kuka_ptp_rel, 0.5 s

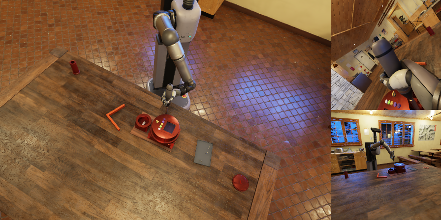R joints 114 6 24 94 60 103 65, 579 -227 236, 89 -45 7, -45 -89 -7, 0, tips 13 39 102, 17 46 104, 4 44 103, -10 43 102. Torso joints 750. Base. Camera 1157 -460 1168, -49 20 -85, 22 97 10

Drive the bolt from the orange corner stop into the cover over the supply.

PTP_REL {A1 -0.26, A2 -0.87, A3 -0.97, A4 -0.46, A5 0.58, A6 -0.62, A7 0.67}
SET_thumb({thumb_x -0.5, thumb_y -0.8, thumb_z 0.6})
SET_ring({ring_x -0.1, ring_y -0.3, ring_z 0.6})
